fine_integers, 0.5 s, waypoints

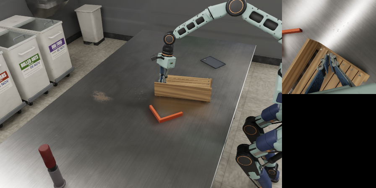R 680 148 40, 9 23 -97, 86 -50 -4, 6. Base. Camera 193 1237 859, 41 -70 -59, -88 -46 -6
68003,14844,4048,-25768,-14740,-2854,588,0,0,0

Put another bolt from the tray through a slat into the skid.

68017,14858,3865,-25757,-14729,-2839,2117,0,-9,-1
